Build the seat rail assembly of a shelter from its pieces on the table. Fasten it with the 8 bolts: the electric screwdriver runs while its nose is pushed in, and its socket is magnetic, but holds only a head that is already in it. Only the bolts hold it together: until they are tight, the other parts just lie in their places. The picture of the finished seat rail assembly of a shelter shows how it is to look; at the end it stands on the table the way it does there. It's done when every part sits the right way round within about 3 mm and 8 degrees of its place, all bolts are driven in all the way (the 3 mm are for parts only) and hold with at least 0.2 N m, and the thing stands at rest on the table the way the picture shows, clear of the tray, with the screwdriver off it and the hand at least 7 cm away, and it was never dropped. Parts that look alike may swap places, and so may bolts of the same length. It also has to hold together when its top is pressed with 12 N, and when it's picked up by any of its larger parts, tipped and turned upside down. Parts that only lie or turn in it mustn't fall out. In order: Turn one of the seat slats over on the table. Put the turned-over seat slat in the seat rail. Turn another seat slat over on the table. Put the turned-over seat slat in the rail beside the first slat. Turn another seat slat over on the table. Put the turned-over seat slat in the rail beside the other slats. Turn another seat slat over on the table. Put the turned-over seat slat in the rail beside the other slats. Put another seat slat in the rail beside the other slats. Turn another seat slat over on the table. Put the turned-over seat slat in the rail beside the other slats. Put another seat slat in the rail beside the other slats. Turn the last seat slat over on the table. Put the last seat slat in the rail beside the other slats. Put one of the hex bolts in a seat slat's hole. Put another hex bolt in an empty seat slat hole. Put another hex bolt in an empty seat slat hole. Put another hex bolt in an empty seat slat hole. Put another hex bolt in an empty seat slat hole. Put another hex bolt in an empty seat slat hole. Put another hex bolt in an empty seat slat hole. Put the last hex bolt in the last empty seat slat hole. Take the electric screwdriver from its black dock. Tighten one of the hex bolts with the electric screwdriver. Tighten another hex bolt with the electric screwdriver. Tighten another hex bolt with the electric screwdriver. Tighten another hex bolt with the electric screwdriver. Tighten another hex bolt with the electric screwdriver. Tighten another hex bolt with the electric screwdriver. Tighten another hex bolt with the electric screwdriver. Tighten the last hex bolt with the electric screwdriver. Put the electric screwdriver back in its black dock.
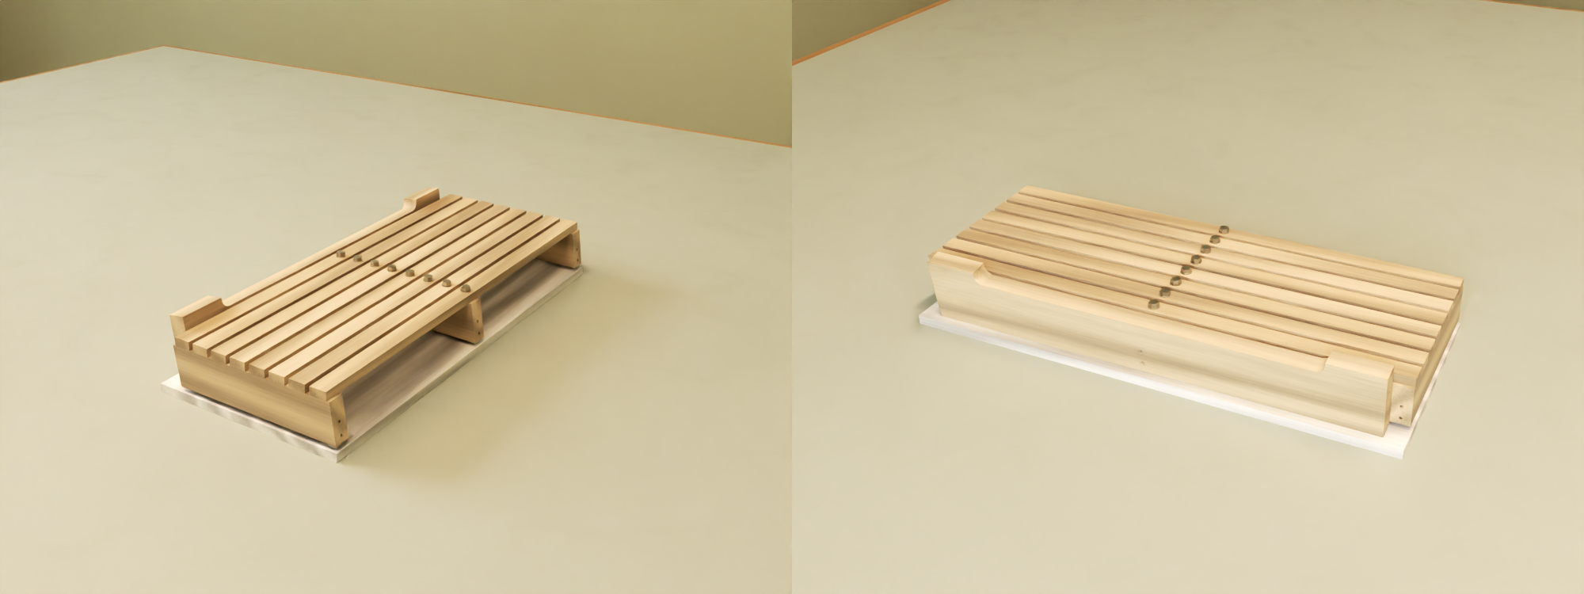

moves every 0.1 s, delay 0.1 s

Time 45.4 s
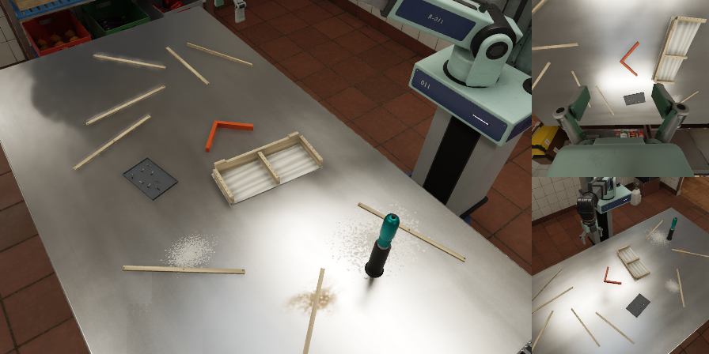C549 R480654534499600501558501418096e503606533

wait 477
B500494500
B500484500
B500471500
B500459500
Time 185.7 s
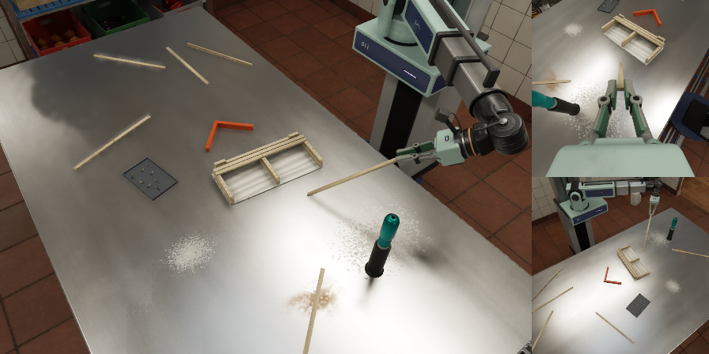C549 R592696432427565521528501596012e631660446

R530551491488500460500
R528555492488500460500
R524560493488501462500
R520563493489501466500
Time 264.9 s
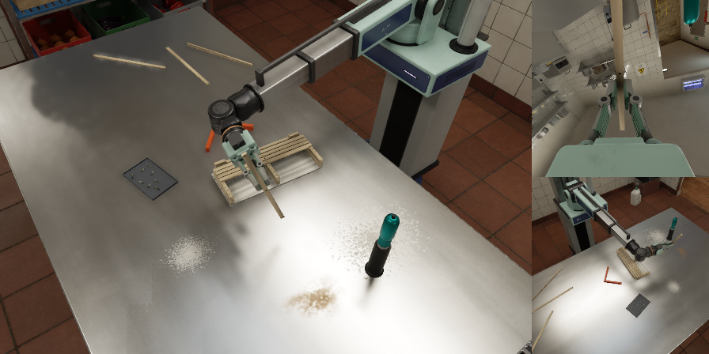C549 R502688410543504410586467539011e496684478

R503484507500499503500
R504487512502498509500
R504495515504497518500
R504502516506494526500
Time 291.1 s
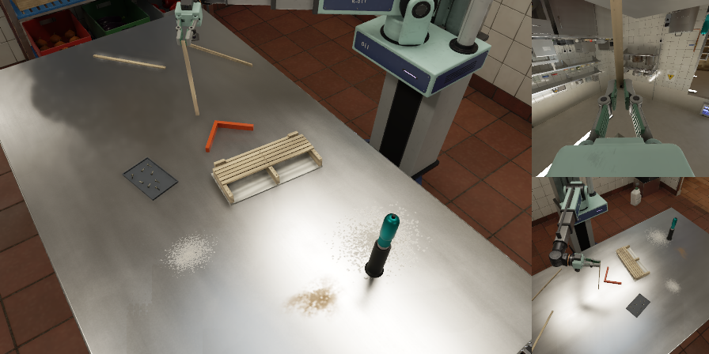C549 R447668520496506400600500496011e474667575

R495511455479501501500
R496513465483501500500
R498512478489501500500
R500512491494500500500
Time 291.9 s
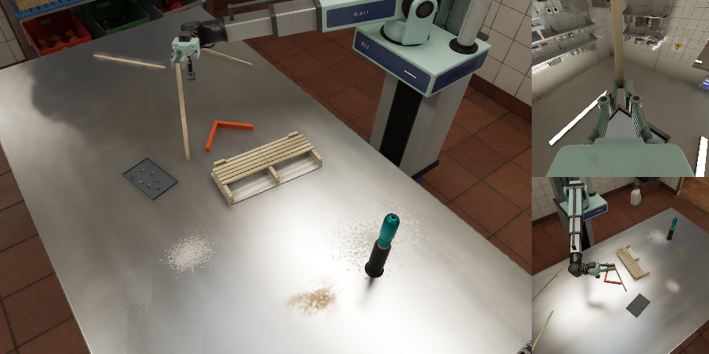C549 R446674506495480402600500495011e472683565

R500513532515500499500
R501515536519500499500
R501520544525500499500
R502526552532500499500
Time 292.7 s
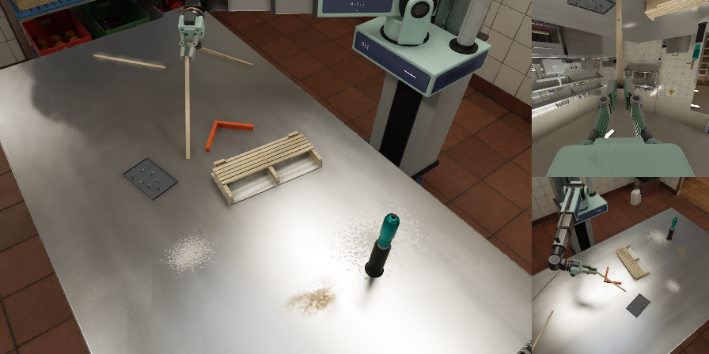C549 R447687535495535406600500495012e474667587

R503541537542500498500
R501543532542500498500
R501549530542500498500
R501555530542500498500
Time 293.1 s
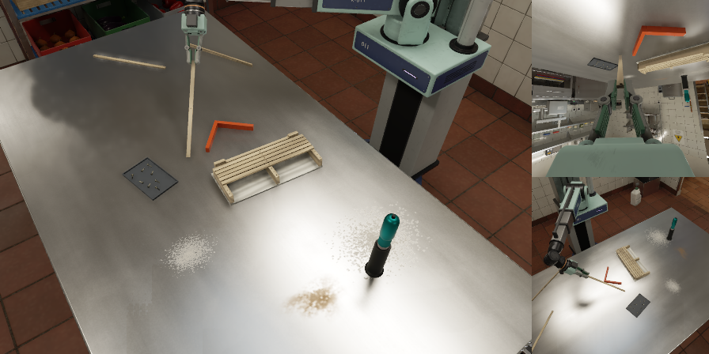C549 R448703550497578438600501495012e474660584

R503560528540500498500
R504562525538500499500
R503561519532499499500
R501558513526499499500
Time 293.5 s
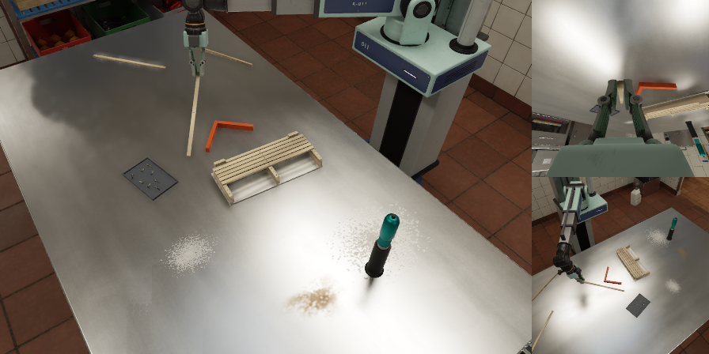C549 R449720558498596473600500495012e474666575

R499552509518500499500
R498544506512500500500
R498533504
R499523501503500500500
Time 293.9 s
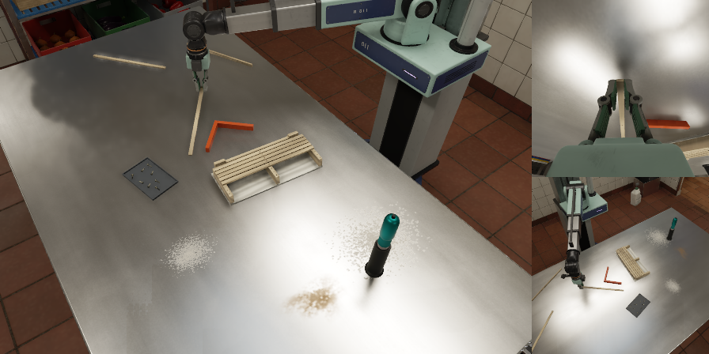C549 R449740562499600498600501496012e473682566

R499513500502500500500
hold
hold
hold
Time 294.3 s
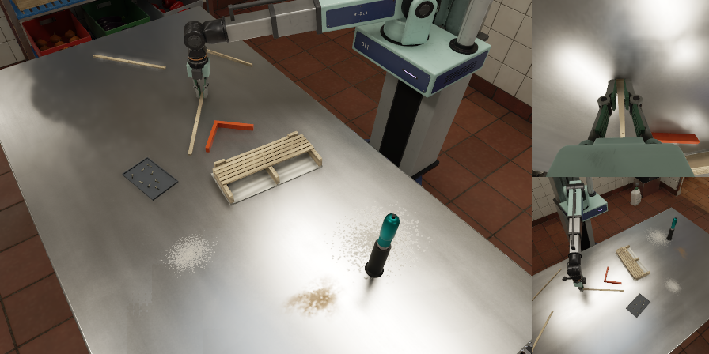C549 R448745562499600501600501496011e473684566

hold
hold
R500500500500500500515
R500500500500500500513
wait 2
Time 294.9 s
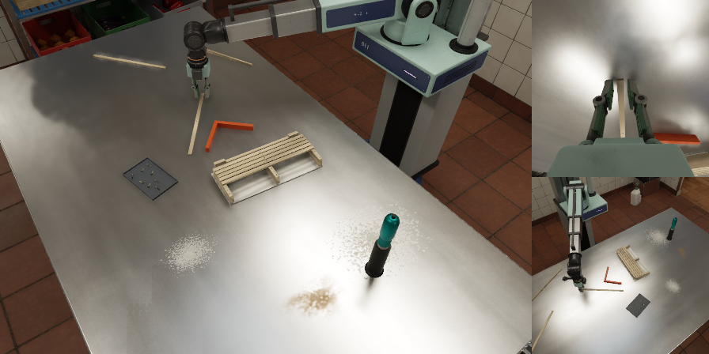C549 R448745562499600501600501496024e473684565

hold
R500495496
R500488491
R499487478
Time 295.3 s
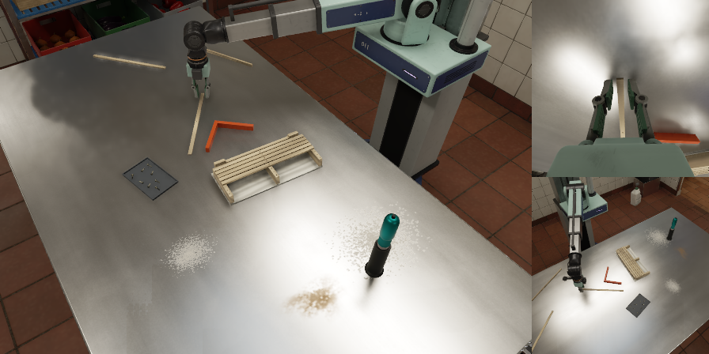C549 R448744562499600501600501496025e473684565

R499490463500500500505
R498496448
R498500439
R497502437500500500496
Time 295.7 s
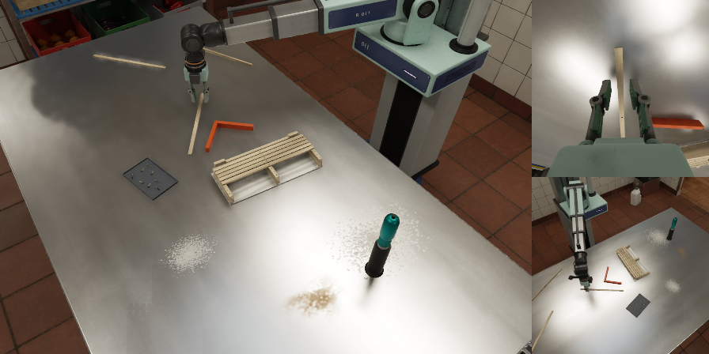C549 R448741546499600501600501496030e472681551

R497501438
R497500444
R497499452
R497499463
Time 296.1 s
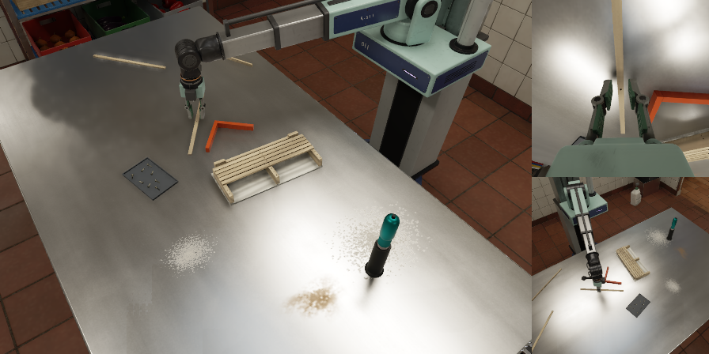C549 R447741528499600501600501496026e471682538

R498499473
R499500484
R500500492
hold
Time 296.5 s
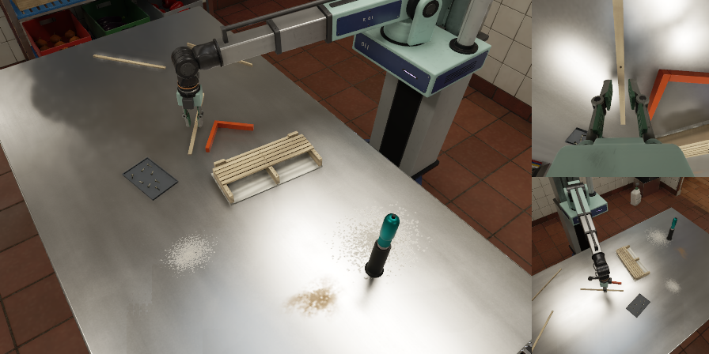C549 R446741519499600501600501496026e470681528

hold
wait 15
R500501500500500500503
R500504502500500500503
R501506503500500500496
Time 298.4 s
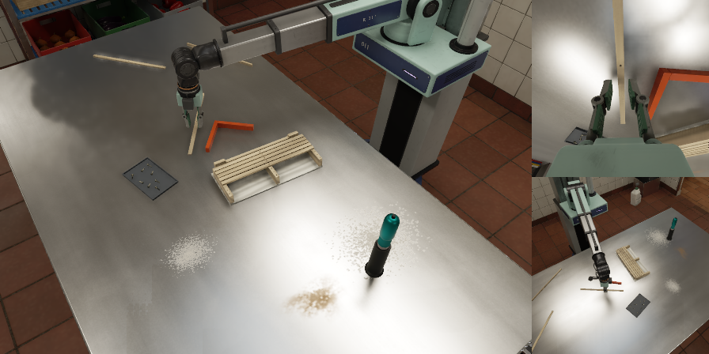C549 R446741519499600501600501496026e470682528

R501507503
R501506502
R501506501
R500505501
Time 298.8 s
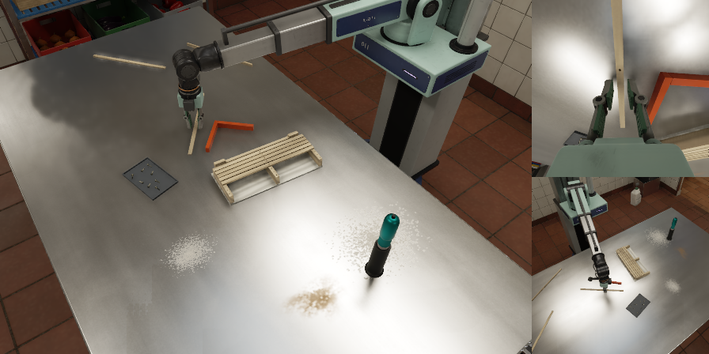C549 R447744520499600501600501496022e470684529

R500504501
hold
hold
R500501500500500500486
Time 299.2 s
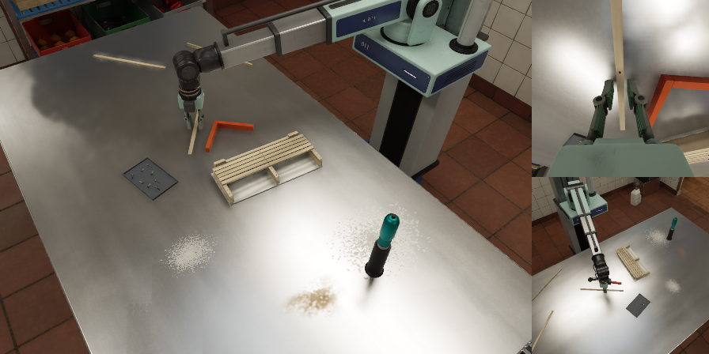C549 R447745520499600501600501496022e470685529

hold
hold
R500500500
hold
hold
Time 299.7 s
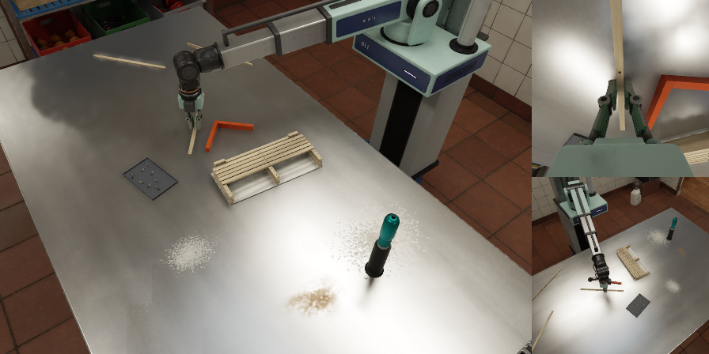C549 R447745520499600501600501496011e470685529

R500500500500500500496
R500500500500500500504
hold
hold
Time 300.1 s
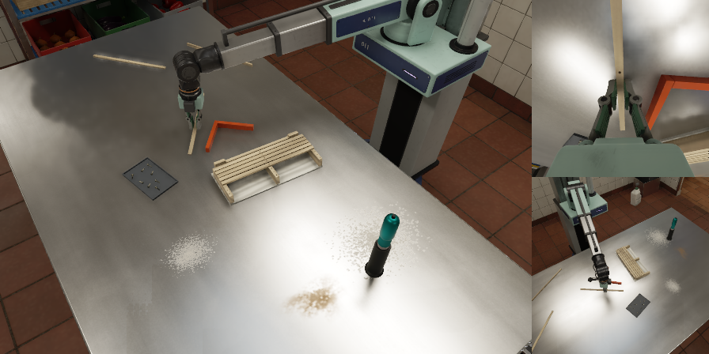C549 R447745520499600501600501496011e470685529

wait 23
R500498500
R501489500
R503478498
R508465492
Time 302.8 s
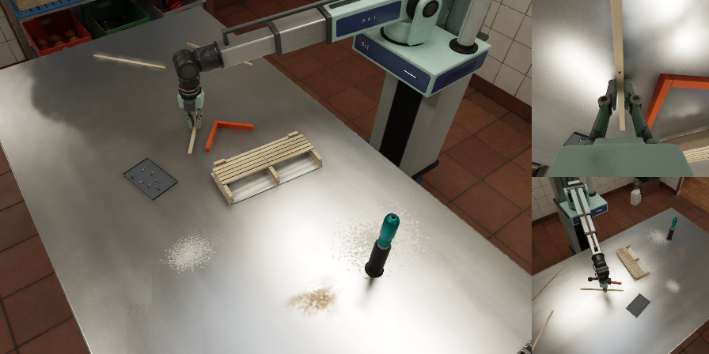C549 R447743520499600501600501496011e470684529

R514458485500502500500
R522461478500508503500
R529469472501516505500
R537479463501522508500
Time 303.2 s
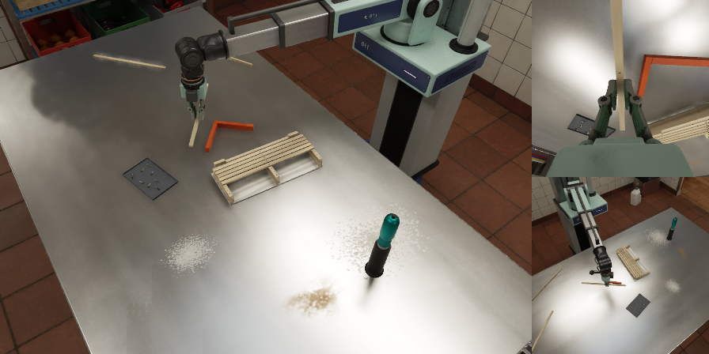C549 R453729514496600501599504488011e478671523

R542485455502525509500
R545490451503526509500
R546493450503526508500
R546494452504525508500
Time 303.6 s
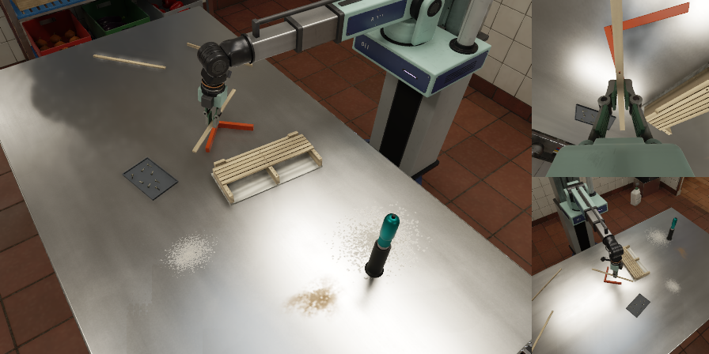C549 R466725500488599506592513463011e492668512

R547494454504525507500
R549494454505524507500
R550495453505524507500
R551495452506524506500
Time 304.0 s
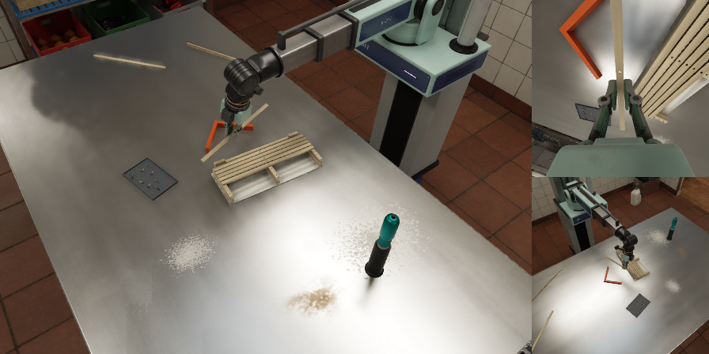C549 R484722482481597516574525437011e514667490

R549497453506525506500
R544501456506525505500
R537508461506524504500
R527518471504516503500
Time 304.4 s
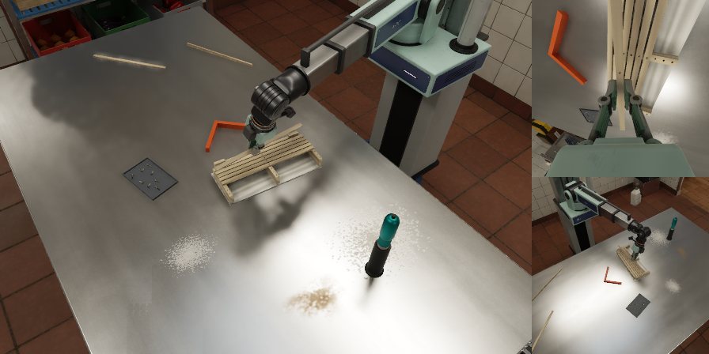C549 R498722468481594527554533423011e524667475

R518526480
R510526490501503500500
R505520495
hold
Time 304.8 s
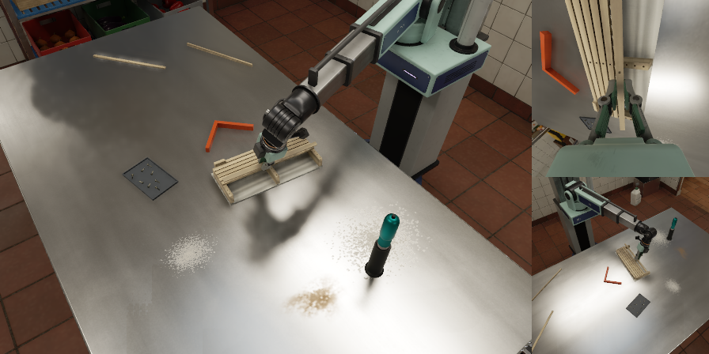C549 R504731462482593532545536418011e529676464

hold
R500501500
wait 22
R500502500
R499505500
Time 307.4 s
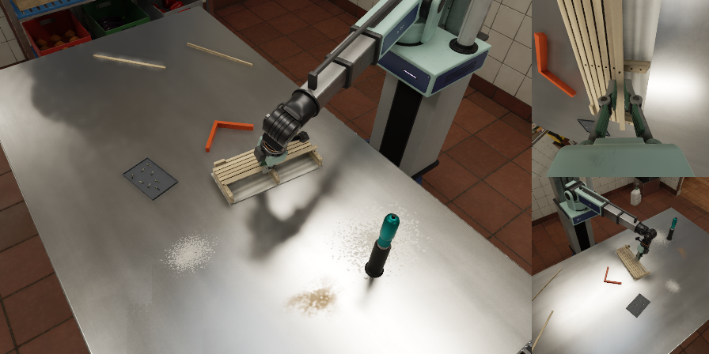C549 R504732462483593532545536418011e529677464

R499507500501500500500
R499508499
R500507499
R500506499
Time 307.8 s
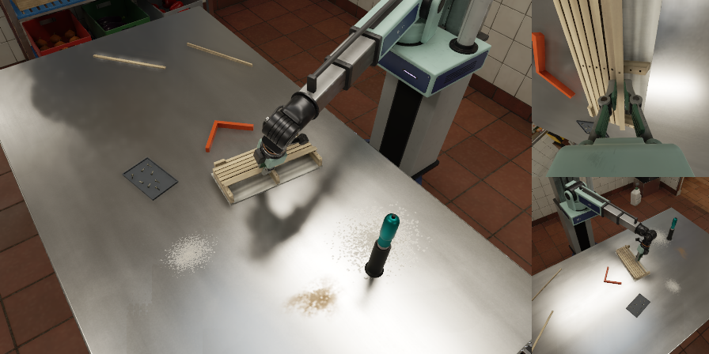C549 R504734462483593532545537418011e529678464

R500504499
R499503499
hold
R499501500
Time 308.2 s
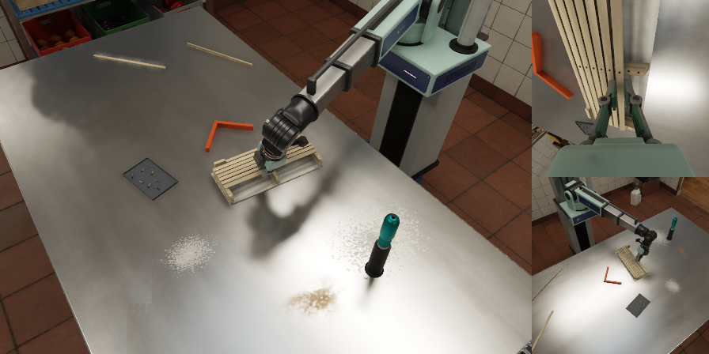C549 R504735461483593532545537418011e529680463

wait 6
R500500501
R500499501
R501499502
R501500501
hold
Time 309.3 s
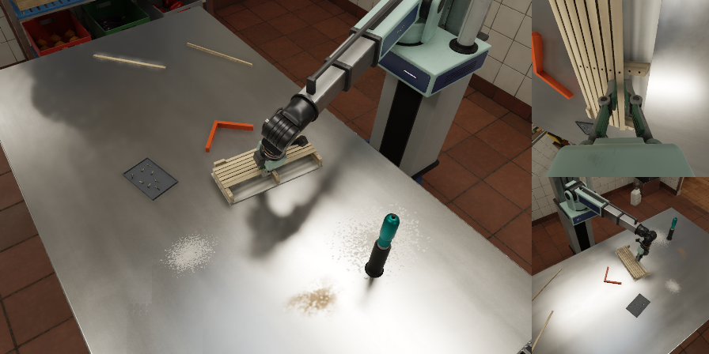C549 R504735462483593532545537418011e529680463

hold
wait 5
R500500500500500500515
R500500500500500500506
hold
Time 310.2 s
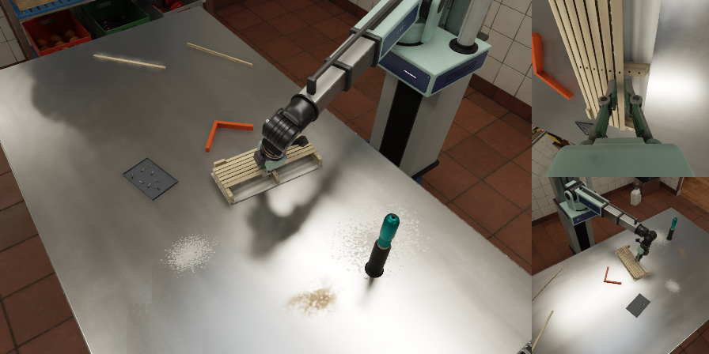C549 R504735462483593532545537418012e529680464

hold
hold
R500499500
R500496500500500500505
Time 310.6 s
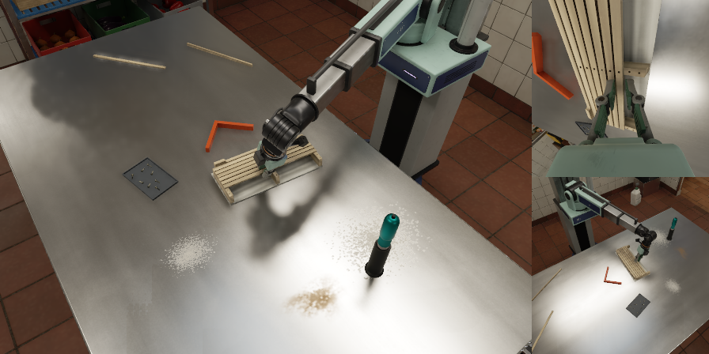C549 R504735462483593532545537418017e529680464

R500493500
R499491500
R499493500
hold
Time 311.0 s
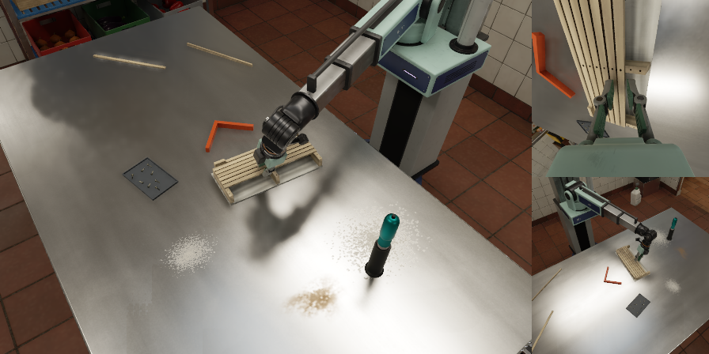C549 R504733462483593532545537418022e529678464

R500498500
hold
hold
hold
hold
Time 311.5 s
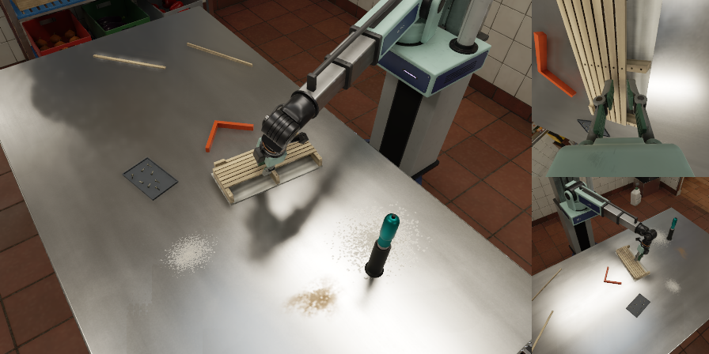C549 R504732462483593532545537418022e529677464

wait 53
R500499501
R499491503
R498483507
R495480520499503500500
R491483535498506499505
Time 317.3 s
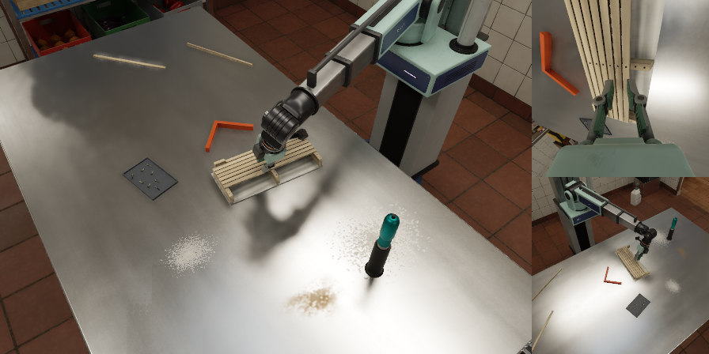C549 R504729463483593532545537418022e529675464

R487491551497509498500
R485497560497510498500
R483501564496511499500
R481502565496511499500
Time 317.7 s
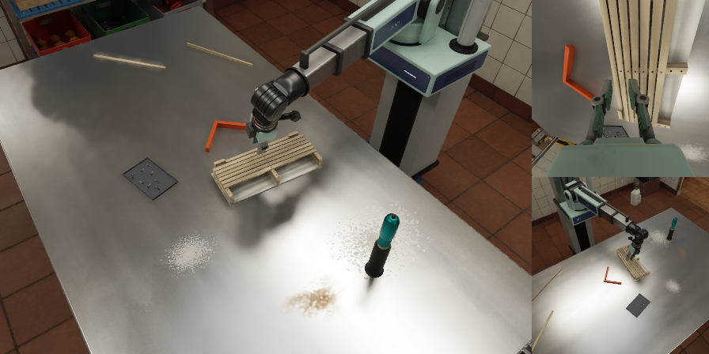C549 R499726480488594531537533413027e524671479

R480503565496511499500
R480504564497511499500
R480505564497511499503
R480505563497511500500
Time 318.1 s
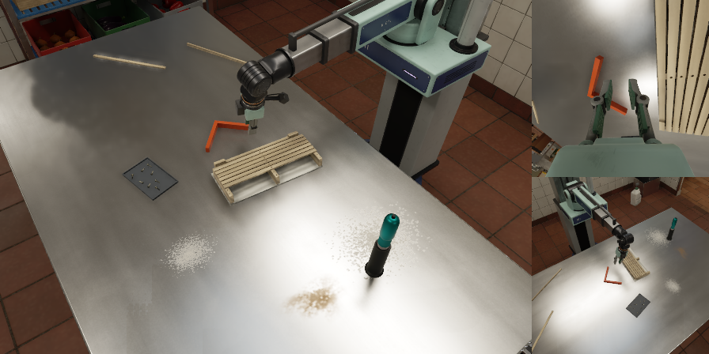C549 R491727505494596527524528407027e515671505

R481505564496511500500
R483504565496511500500
R483504565496511500500
R482504563497511500500
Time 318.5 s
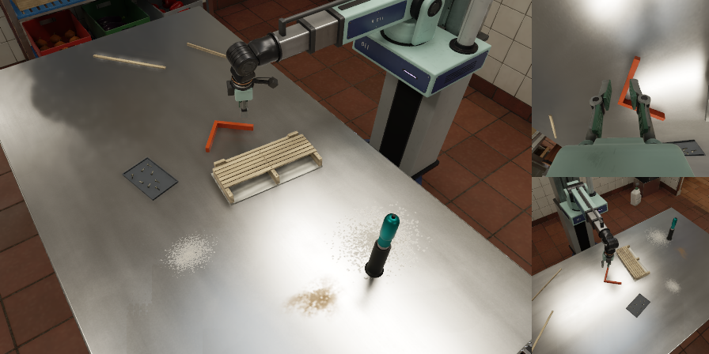C549 R486729524497597523513524404030e510672521

R481503562497511500500
R481502562497511500503
R481501563496511500503
R482501564496511500500
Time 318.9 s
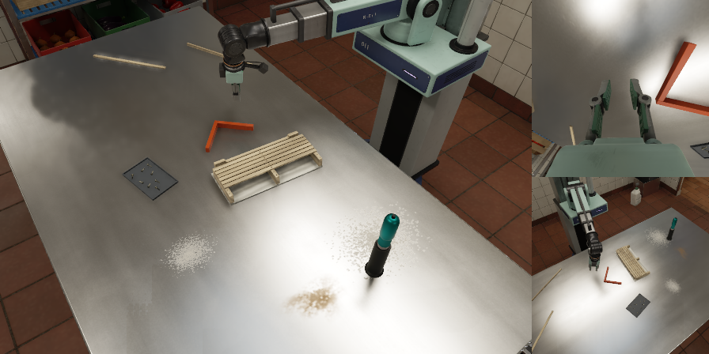C549 R479730546500598519500519402033e504672541

R481502565497511501497
R482504564497511501500
R481505564497511501500
R481504564497511501500
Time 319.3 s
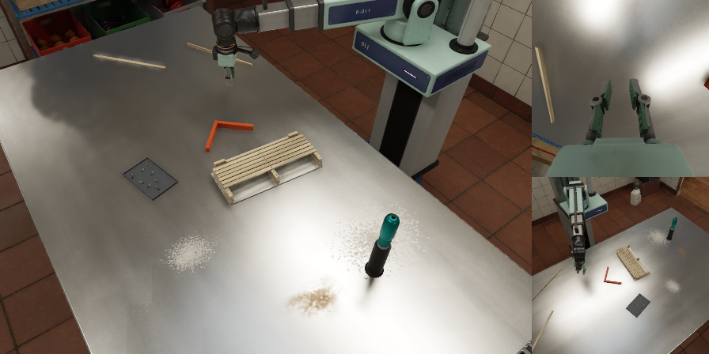C549 R473731568502599514487514402030e497673561

R481504565496511501500
R482503565496511501500
R482503565497510501505
R482502563497510501503
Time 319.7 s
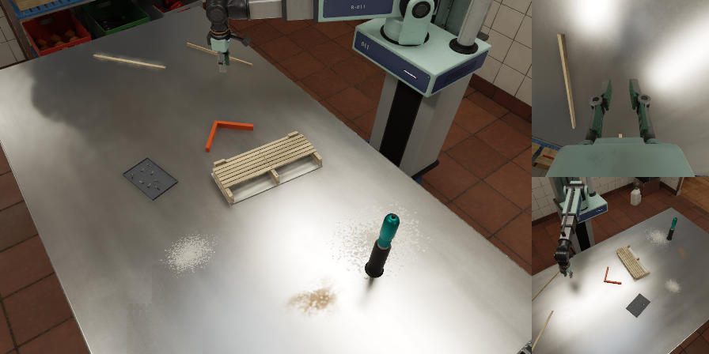C549 R466732590502600509475509404030e491673582

R480502563497511502500
R479503563497511502500
R479503562497511502500
R480504560497510502500
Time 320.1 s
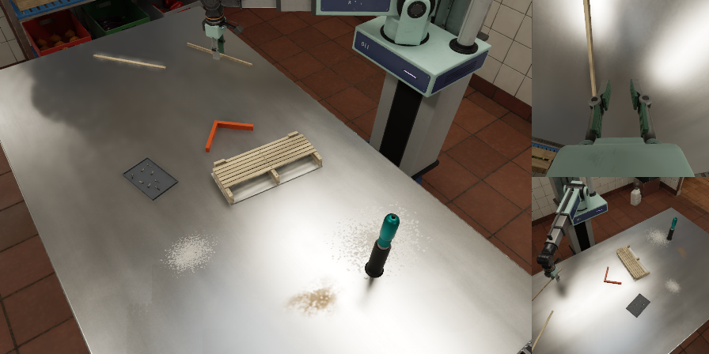C549 R459733614501600504461504408033e483674607

R483504553498509502500
R486503543498507501500
R490502532499505501504
R494502522499504501500
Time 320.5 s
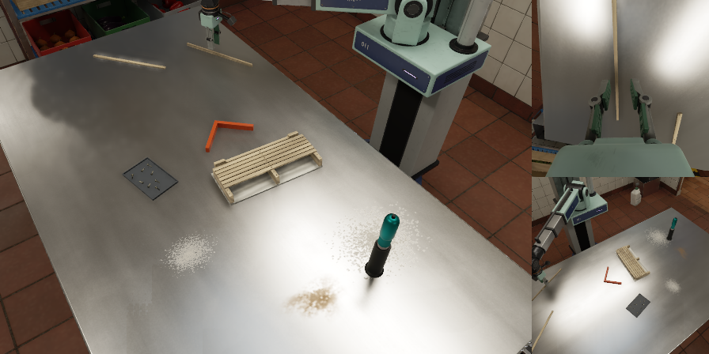C549 R454734629500600501453501411033e479675620

R497502512
R499501506
R500500502
R500500500500500500497
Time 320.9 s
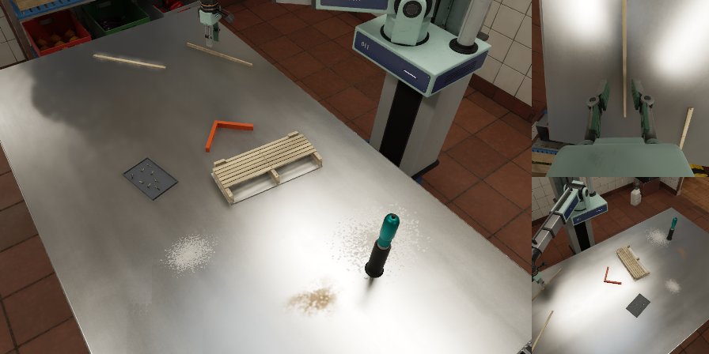C549 R453734633499600501451500413037e477676626

hold
R500500500
hold
hold
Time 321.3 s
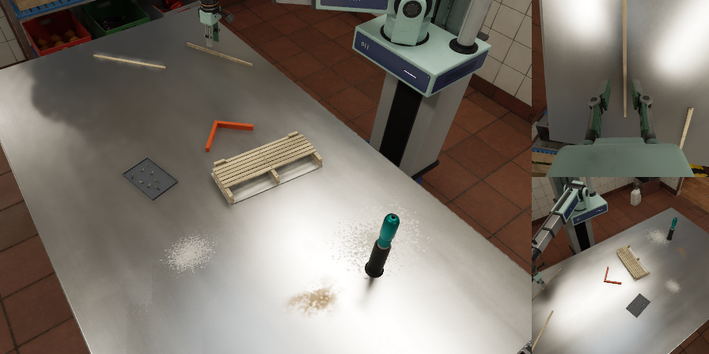C549 R453735633499600501451500413034e477676626

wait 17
R500501500
R501508499
R502517498500501500500
R502522497
R502522498
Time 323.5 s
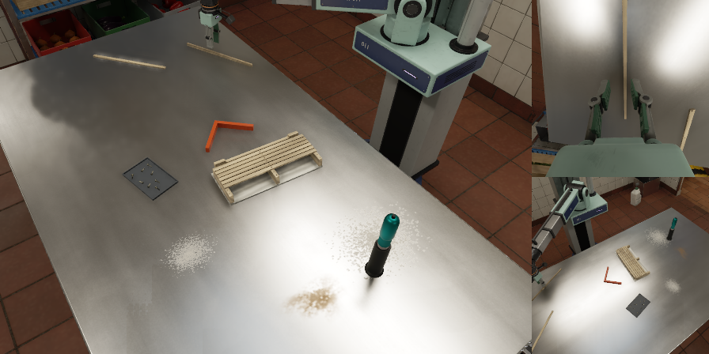C549 R453738633499600500451500413034e478679625

R503517501
R504509504
R504503506
R504500506500500500503
